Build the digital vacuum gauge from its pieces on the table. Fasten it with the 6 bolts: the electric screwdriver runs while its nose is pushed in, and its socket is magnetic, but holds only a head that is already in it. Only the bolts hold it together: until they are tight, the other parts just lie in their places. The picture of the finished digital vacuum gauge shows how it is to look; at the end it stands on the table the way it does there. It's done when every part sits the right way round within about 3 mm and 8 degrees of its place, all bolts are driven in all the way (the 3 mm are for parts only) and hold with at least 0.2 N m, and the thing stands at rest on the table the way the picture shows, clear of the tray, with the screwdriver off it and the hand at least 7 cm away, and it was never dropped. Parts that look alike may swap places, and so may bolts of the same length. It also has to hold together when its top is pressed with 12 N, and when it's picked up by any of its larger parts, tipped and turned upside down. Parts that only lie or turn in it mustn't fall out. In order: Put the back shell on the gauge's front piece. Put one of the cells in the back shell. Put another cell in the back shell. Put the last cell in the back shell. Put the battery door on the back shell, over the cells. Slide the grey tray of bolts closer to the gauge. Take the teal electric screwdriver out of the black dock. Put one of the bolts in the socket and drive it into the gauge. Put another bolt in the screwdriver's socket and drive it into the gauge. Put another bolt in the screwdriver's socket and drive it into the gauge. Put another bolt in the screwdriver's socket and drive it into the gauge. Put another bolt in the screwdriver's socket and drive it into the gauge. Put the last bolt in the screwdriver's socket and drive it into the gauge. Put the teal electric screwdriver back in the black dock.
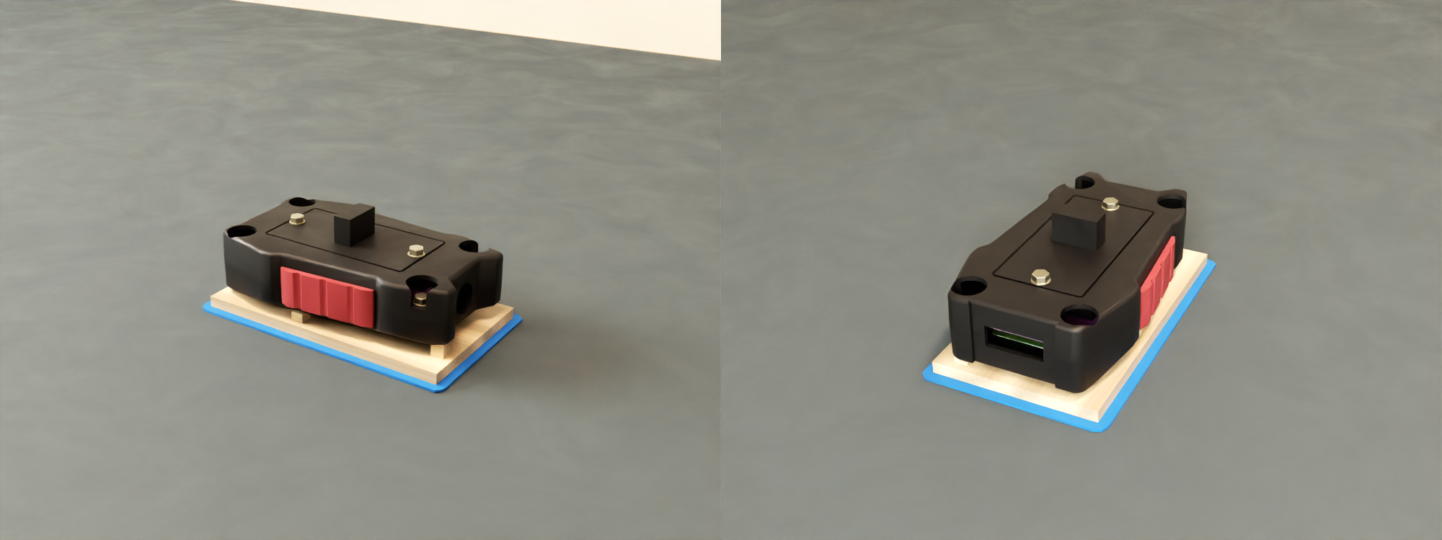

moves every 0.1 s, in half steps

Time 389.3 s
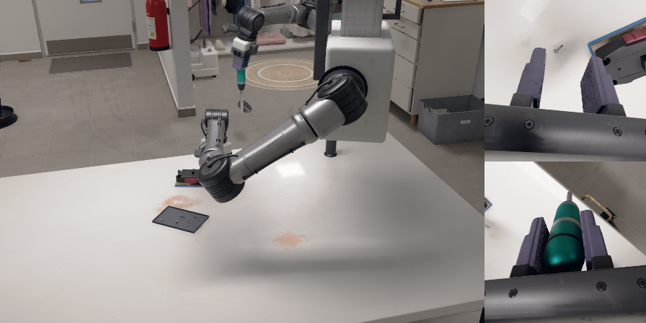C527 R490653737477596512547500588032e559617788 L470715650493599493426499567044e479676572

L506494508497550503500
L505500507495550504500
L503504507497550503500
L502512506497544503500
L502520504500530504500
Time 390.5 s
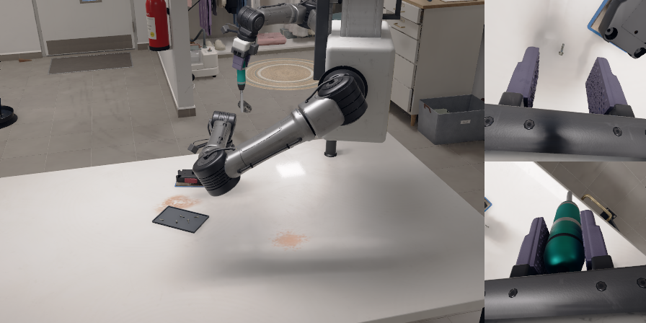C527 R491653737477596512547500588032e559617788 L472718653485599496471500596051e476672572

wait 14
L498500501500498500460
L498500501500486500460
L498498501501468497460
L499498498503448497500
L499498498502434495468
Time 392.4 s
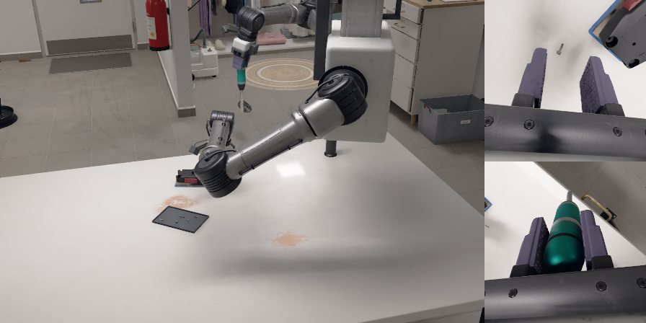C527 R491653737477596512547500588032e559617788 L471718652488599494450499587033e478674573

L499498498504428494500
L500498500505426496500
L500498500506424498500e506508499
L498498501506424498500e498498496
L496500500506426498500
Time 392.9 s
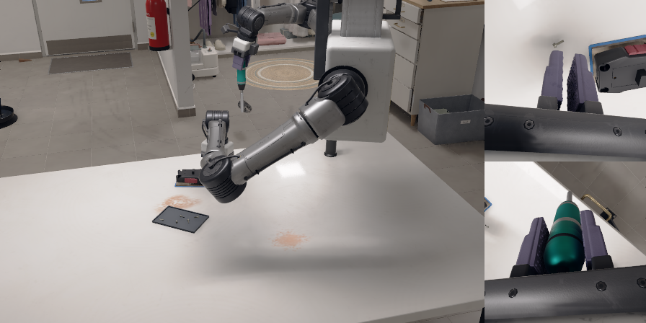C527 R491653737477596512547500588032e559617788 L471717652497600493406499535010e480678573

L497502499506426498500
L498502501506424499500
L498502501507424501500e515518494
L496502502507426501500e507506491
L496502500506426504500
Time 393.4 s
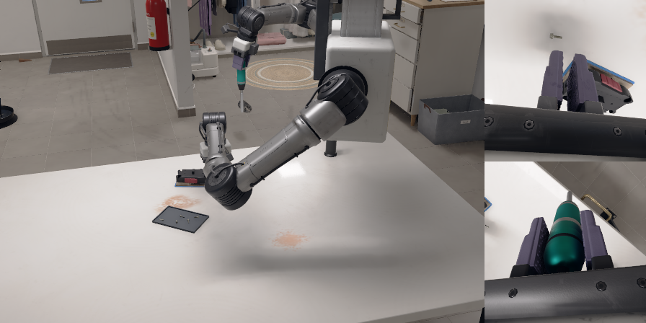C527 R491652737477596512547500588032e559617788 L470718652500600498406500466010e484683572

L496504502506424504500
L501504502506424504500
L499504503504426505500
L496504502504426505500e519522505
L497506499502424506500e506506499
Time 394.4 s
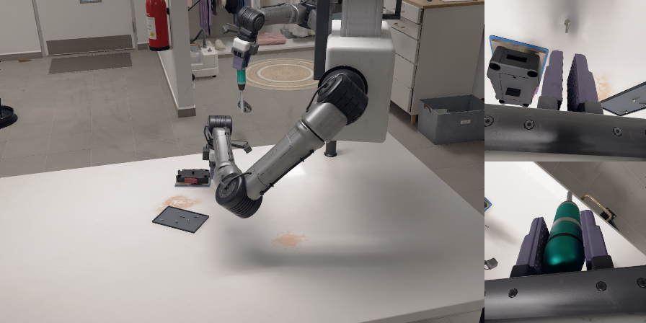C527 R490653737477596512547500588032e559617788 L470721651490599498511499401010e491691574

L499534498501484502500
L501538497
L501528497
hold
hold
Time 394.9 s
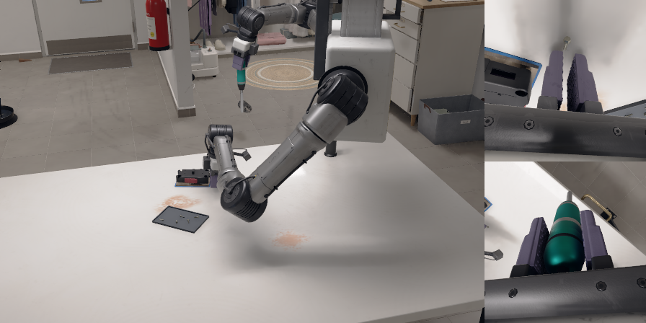C527 R491653737477596512547500588032e559617788 L470728650489599498518500402010e494694573

hold
hold
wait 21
L496506502500498500500
L495512504
L497514503498498501500
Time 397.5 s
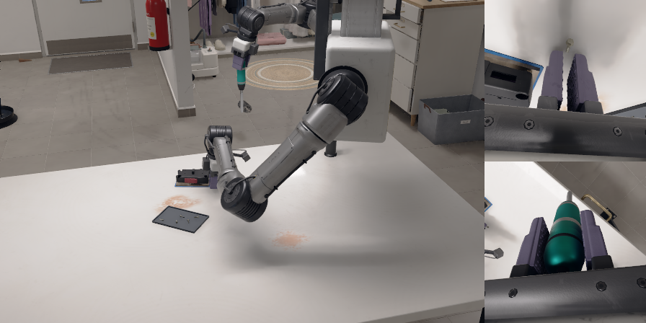C527 R491653737477596512547500588032e559617788 L469729651489599498519500402010e494694574

L498514501
L500510500
L500508500
L501506502
L500506500
L500508500
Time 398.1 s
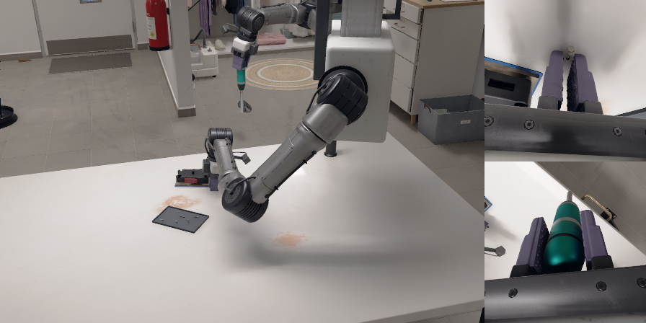C527 R490653737477596512547500588032e559617788 L469731651489599497519499402009e495695574

hold
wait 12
L500508500500500500491
hold
hold
hold
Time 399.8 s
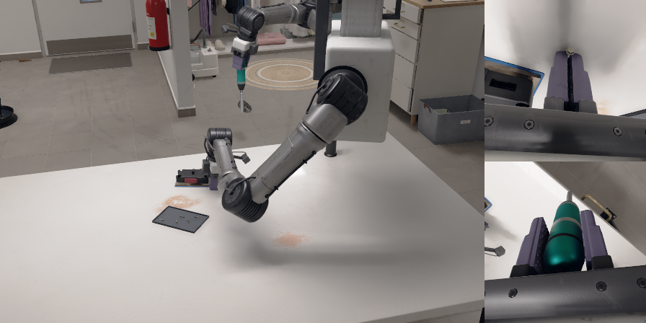C527 R490652737477596512547500588032e559617788 L469731651490599498519500402002e495695574

hold
hold
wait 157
L501500497
L500486496498504501500
L499476498500520500500
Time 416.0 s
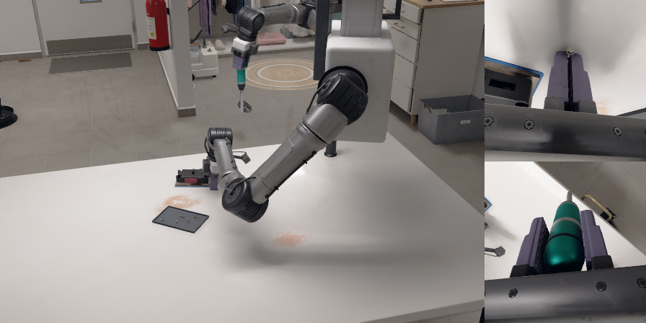C527 R491653737477597512547500588032e559617788 L469730651489599497518499402002e495695574

L496480502500544500500e475474487
L498488505500562500500
L500490504499570498500
L503492503499574498500
L503492503498574496500
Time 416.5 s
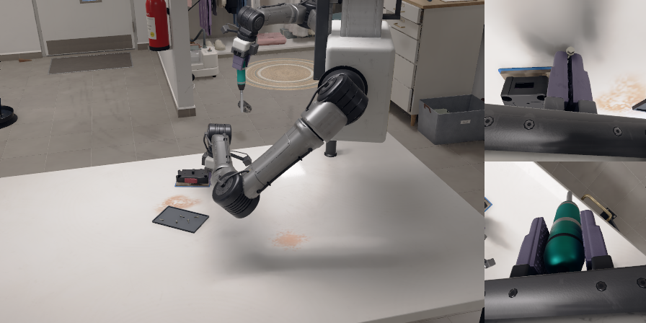C527 R491652737477596512547500588032e559617788 L469727652490599503464499407002e488688571

L501490502498572494500
L499490503498572494500
L501492502496574495500
L503494501493574494500
L503494501491572495500e474464509
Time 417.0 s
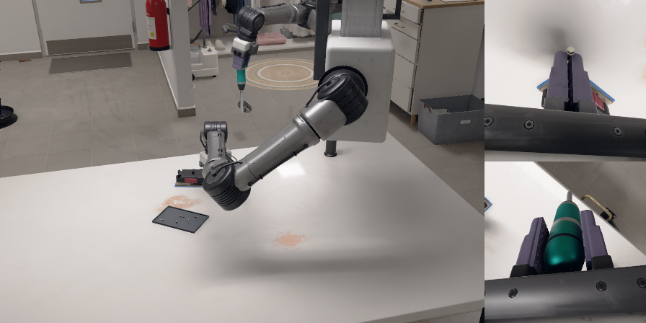C527 R491653737477596512547500588032e559617788 L469724652497600503413499450002e482680570

L503492501489572496500
L502492499486574497500
L502494499484574498500
R495498489500502500500 L501494502483574501500
R486500467500504500500 L499494503480572504500
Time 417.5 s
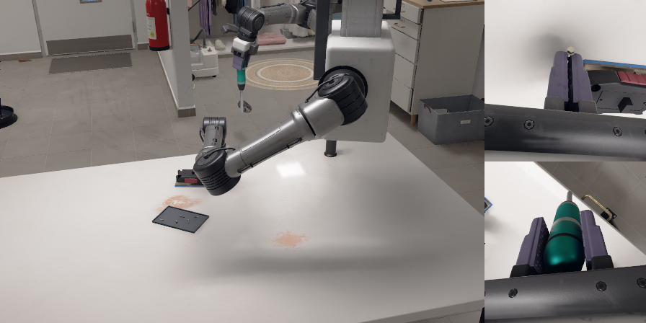C527 R490653736477597512548500588032e558617787 L470723653498600491401499517002e476671575

R477500447500508500500 L498494501479572507500
R476500436500510500500 L496494500479572511500
R477500432498510501500 L496494502479574516500
R479500431498512501500 L495494504478572520500
R478502429500514500500e420480463 L494494507480572524500
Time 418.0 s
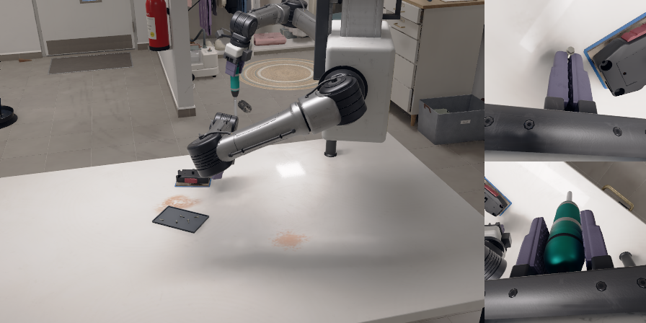C527 R485653719478597514555501583032e539614781 L469721653475595480434499575002e472662582

R476504430501514502500 L492494508482572528500
R476506430501514502500 L495494509486572532500e486456517
R476506430500514500500 L496494511490572537500
R476506430500514500500 L495492513493572540500
R476504430500516500500 L496492517499574544500
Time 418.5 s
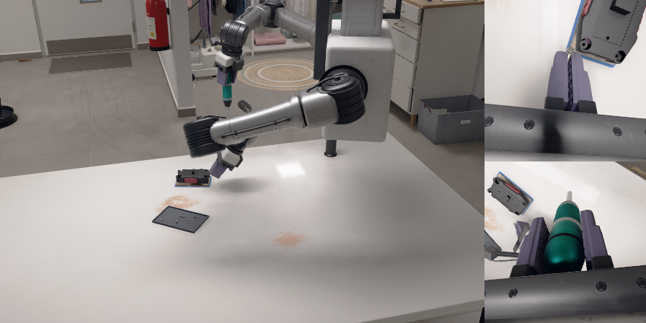C527 R478655701480596517566500575032e518611768 L468720656438578498496499600002e468652587

R477504432498516501500 L498492520507574545500
R477504432498514501500 L500492520514572546500
R478504433500514500500e447490438 L502492521521570548500e499508459
R478504433500512500500 L505492522527570547500
R477502432500512500500 L511492521528560538500e506520454
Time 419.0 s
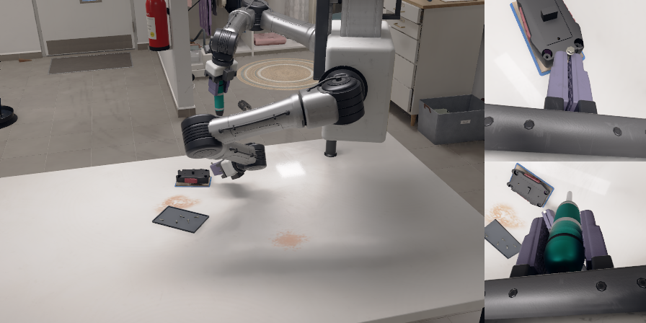C527 R472657682482596520576501565032e503609751 L469718662427543553559500581002e467650580

R477502432500512500500 L516492526521540524500e509528466
R482508438500510500500 L513496525512520512500e510532478
R494520457500506500500 L506498515506508504500
R502522475501504502500
L498500501
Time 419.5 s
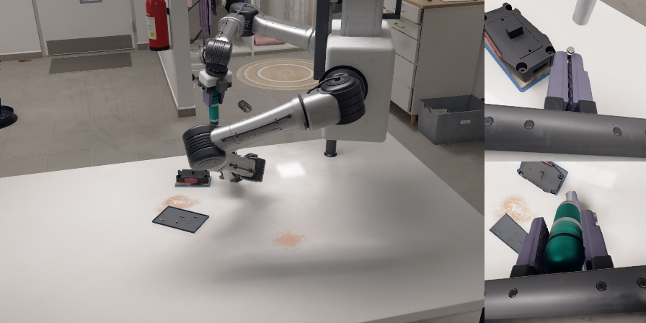C527 R469661668484596521581500559032e494610738 L472717666435528571574500567002e469655575

hold
hold
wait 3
R500498500
hold
hold
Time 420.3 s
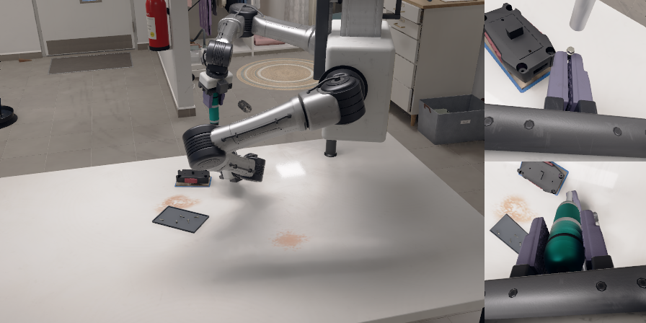C527 R469661668483596521581501559032e494611738 L471717666435528571574500568002e469655575

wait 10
R502502499
R504512498
R504518498
R502520499
R500516500
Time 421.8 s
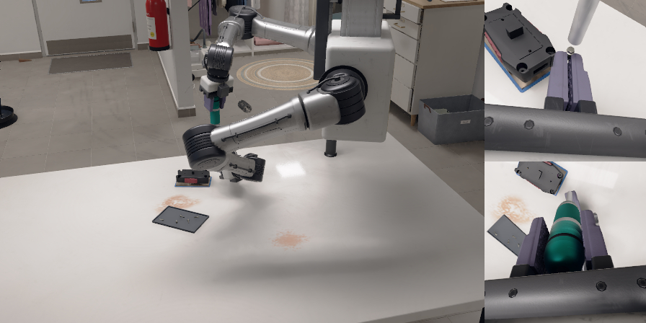C527 R470664668483596521581501559032e494613738 L471717666435528571574500568002e469655575

R500508500
R500502500
R500502500
R500502500
hold
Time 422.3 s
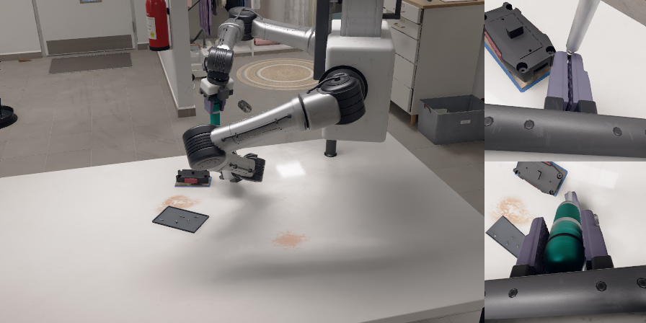C527 R470666668483596522581501559032e493614738 L471717666435529571574500568002e469655575

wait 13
R499502498
hold
R498502496
hold
hold
R501502497
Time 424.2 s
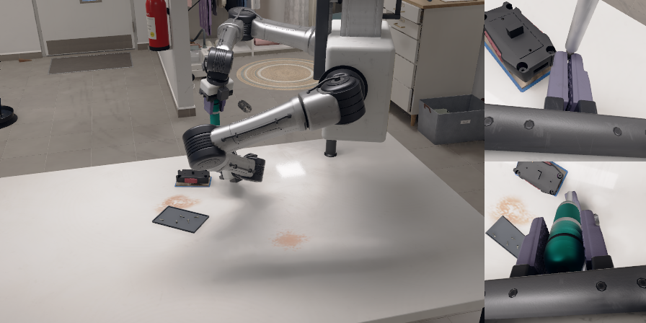C527 R470666668484596522581500559032e493614737 L471717666435529570574500568002e469655575

hold
hold
hold
hold
R498502501497492499500
R498502501497478499500
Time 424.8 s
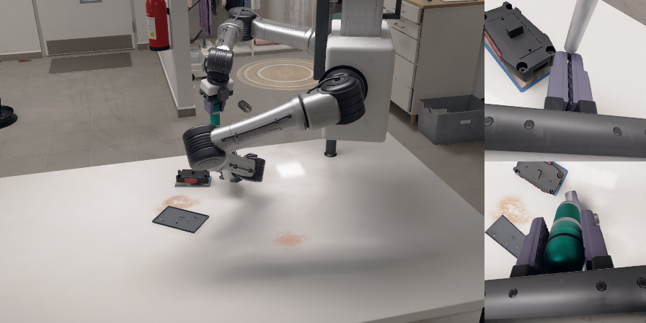C527 R470666667483596521580500561032e493614737 L471717666435529570574500568002e469655575

R498502501500470500500
R497502499500470500500
R497502499500470500500
R498502501498468501500
R498502501498468501500
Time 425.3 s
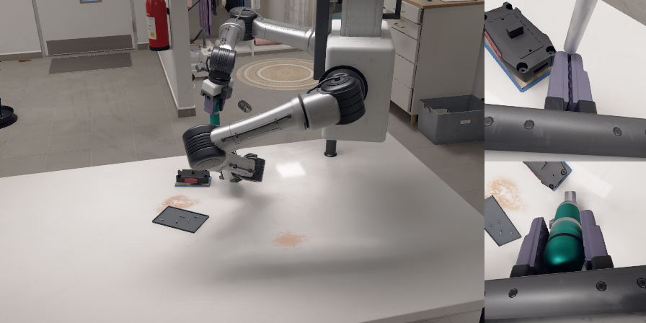C527 R469666667478596516560501580032e494614740 L471717666435529570574500568001e469655575

R497502499500468500500
R498500496500468500500
R499500498500468500500
R500502500498470501500
R499502498500470500500e507498512
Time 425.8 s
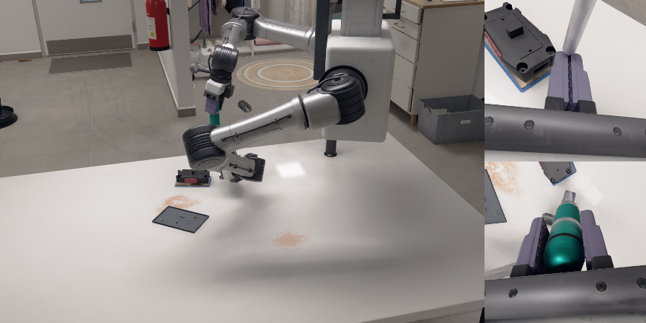C527 R469666667474596509535501594032e496615742 L471717666435529570574500568001e469655575

R499500498500468500500
R499500498500468500500
R499500498498470501500
R499502498500470500500
R499502498500470500500
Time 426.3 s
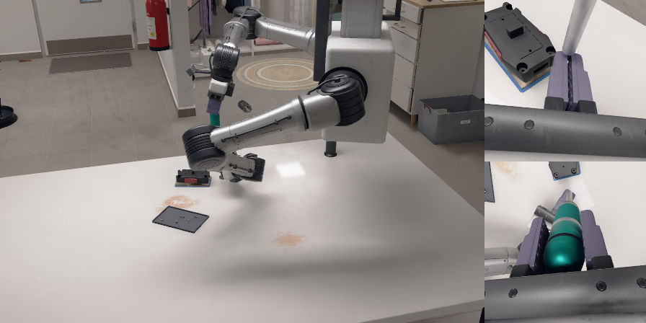C527 R469666666473596501506501600032e498615745 L471717666435529570574500568002e469655575

R499500498500470500500
R500500500500468500500
R500500500500468500500
R500500500500478500500 L500498500
hold
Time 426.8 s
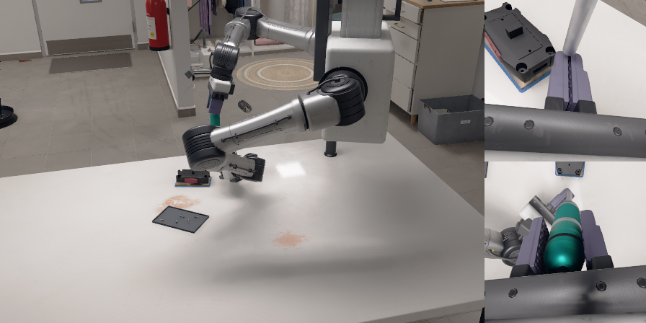C527 R469666666474596494480500598032e499616748 L471717666435529571574500568001e469655575

hold
hold
hold
hold
hold
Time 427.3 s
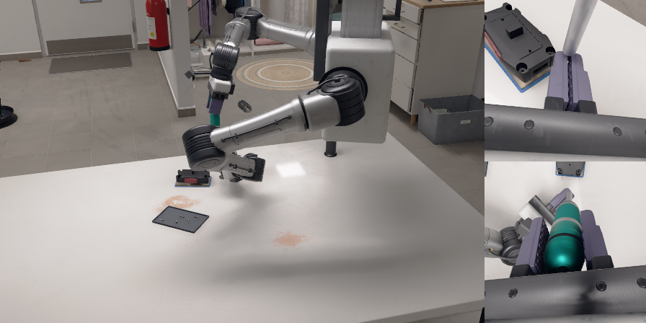C527 R469666666474596494479500598032e499616748 L471717666435529571574500568002e469655575

hold
hold
hold
hold
hold
hold
hold
hold
hold
hold
hold
hold
R498498501
R498496501
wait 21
R500500500
hold
hold
hold
hold
hold
hold
hold
hold
hold
hold
hold
hold
hold
hold
hold
hold
hold
hold
hold
hold
R501500497
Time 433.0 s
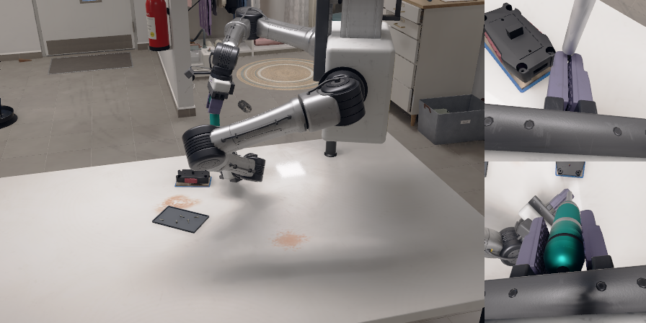C527 R469666666474596494479500598032e499616748 L471717666435529571574500568002e469655575

R499502498499504498500
R500502500499516498500
R499500503500528500500e495492493
R501500502500530500500
R501500502500530500500
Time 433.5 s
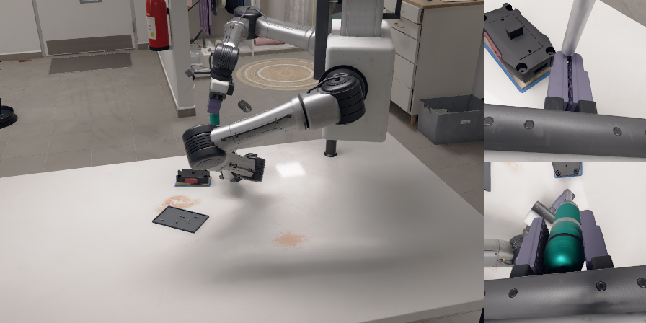C527 R469666666473596499499501600032e498615746 L471717666435529571574500568002e469654575

R502502504500532500500
R502500504500532500500
R499500503500530500500
R498500501500530500500
R501500502500530500500
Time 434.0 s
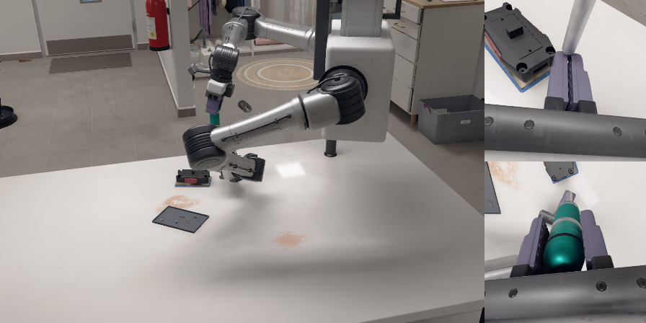C527 R469666667474596507527501596032e497615744 L471717666435529570574500568002e469655575

R501500502500530500500
R501500502500530500500
R501500502500532500500
R501500502499532498500e495494489
R501502502499530498500
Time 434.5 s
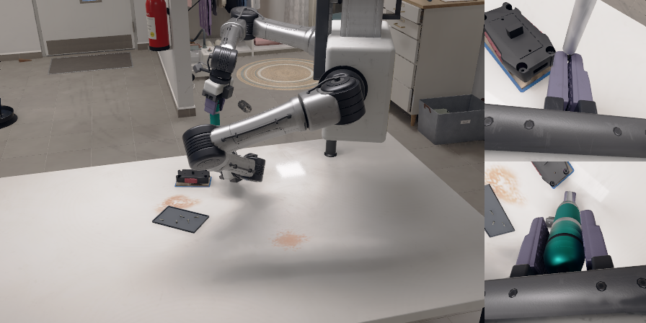C527 R469666667477596514554501584032e495614741 L471717666435529571574500568002e469655575

R501500502500530500500
R500498500500530500500
R500500500500530500500
R500502500500530500500
R502502499500530500500
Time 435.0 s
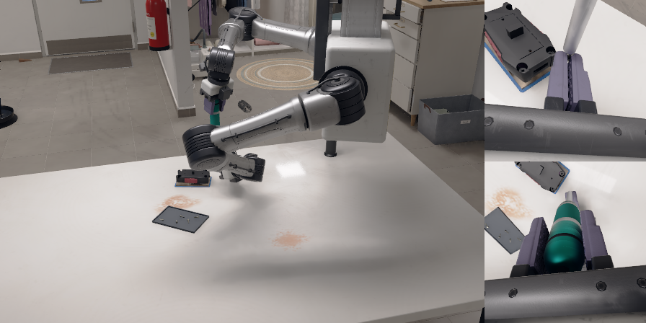C527 R470666667482596520575501566032e494614738 L471717666435529570574500568002e469655575

R500500500500526500500
R500500500500514500500
hold
hold
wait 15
R502500499
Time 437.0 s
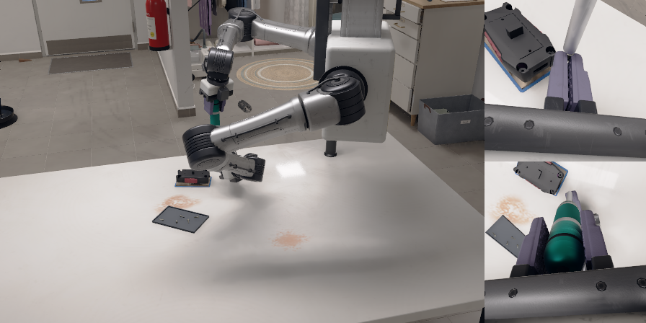C527 R470666667483596522581501559032e493614737 L471717666435529571574500568002e469655575

R503500501
hold
R502500504499502498500
hold
R503498501
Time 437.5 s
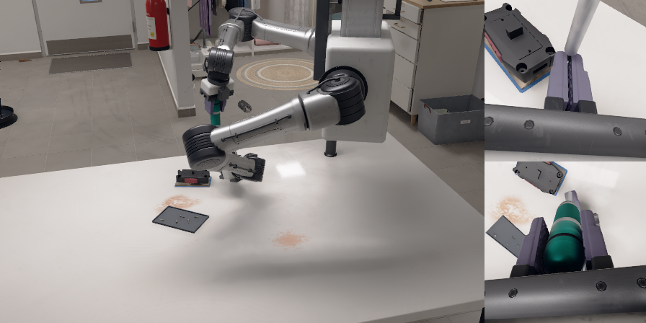C527 R470666668483596521581501558032e493614738 L471717666435529571574500568002e469655575

hold
hold
R500500500499498498500
R499500498499488498500
R499500498501476497500
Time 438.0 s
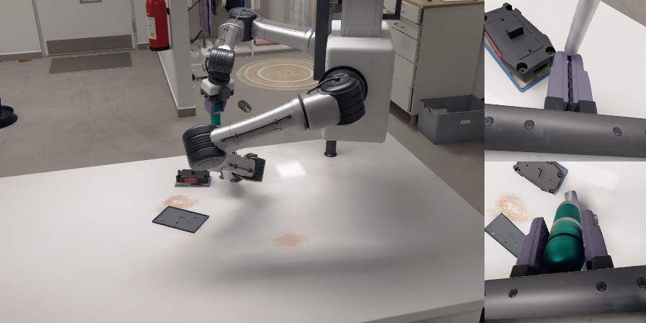C527 R470666668482596520578501563032e493614738 L471717666435529571574500568002e469655575

R497500499501470497500
R497500499499470498500
R497500499500470500500
R499500498500468500500
R497500499499468498500
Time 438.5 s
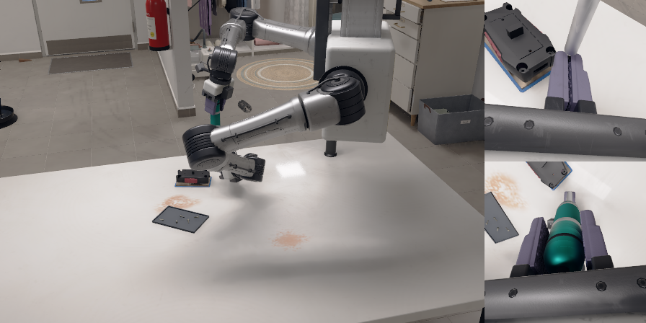C527 R470666667477596515556501583032e495614740 L471717666435529571574500568001e469655575

R498500501499470498500e507494510
R500498500500470500500
R499498498500470500500
R499500498500470500500
R499498498500468500500
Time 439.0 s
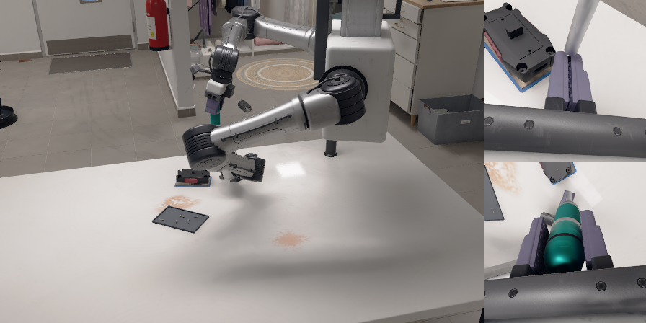C527 R469666667474596508531501595032e496614743 L471717666435529571574500568001e469655575

R499498498500468500500
R499498498499470498500
R501498497499470498500
R501498497498470501500
R501498497498470501500
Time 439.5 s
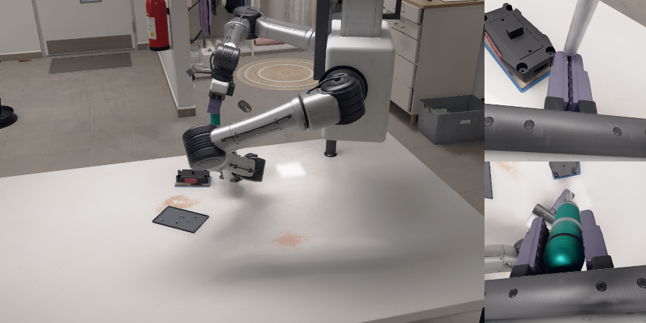C527 R469666666473596500502501600032e498615746 L471716666435528571574500568002e469655575

R499498498499470498500
R500500500499470498500
R500500500500470500500
R500500500500480500500
R500498500
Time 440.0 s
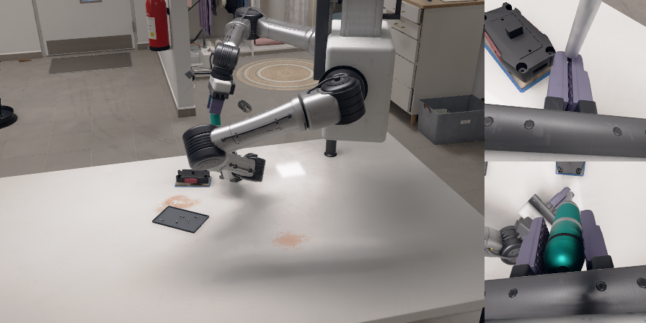C527 R469666666474596493479501598032e499616748 L471717666435529571574500568002e469655575

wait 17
R500498500
R498496501
R496496502
R493496505
hold
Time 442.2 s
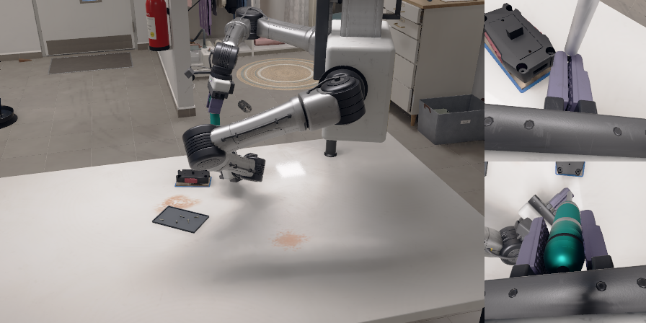C527 R469666666474596494480501598032e500616749 L471716666435528571574500568002e469655575

hold
R500500500
hold
R500502500
hold
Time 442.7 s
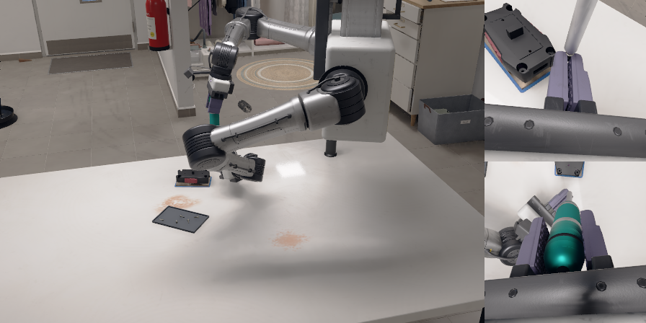C527 R469666667474596493480501598032e500616749 L471717666435529571574500568002e469655575

R499500498
hold
hold
hold
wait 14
R500500500
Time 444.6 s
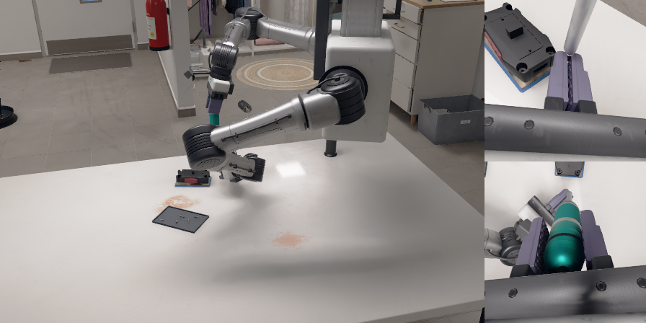C527 R468666666474596494479501598032e499616748 L471717666435529571574500568002e469655575

R501500502500508500500
R501500502500520500500
R500500500500528500500
R500500500500530500500
R500500500500532500500e493490490
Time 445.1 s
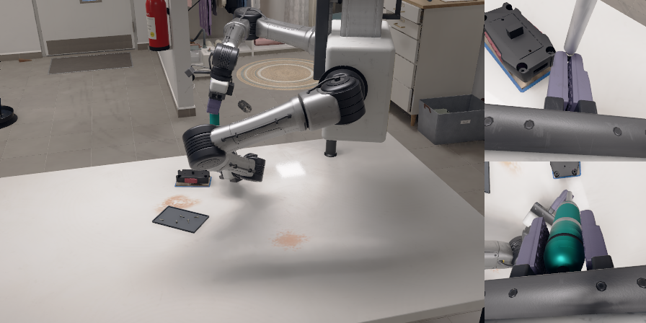C527 R469666667473596499500501600032e498616747 L471717666435529571574500568002e469655575

R499500503500532500500
R499500503500530500500
R499500503500530500500
R501500502500530500500
R501500502500530500500
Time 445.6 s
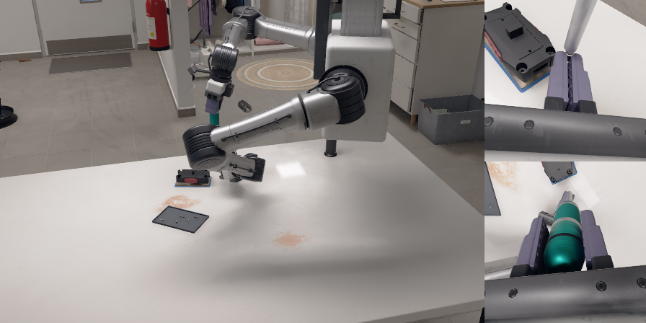C527 R469666668474596507529501596032e497614744 L471717666435529571574500568002e469655575

R501500502500530500500
R500500500500532500500
R500500500500532500500
R501500502500530500500
R501500502500530500500
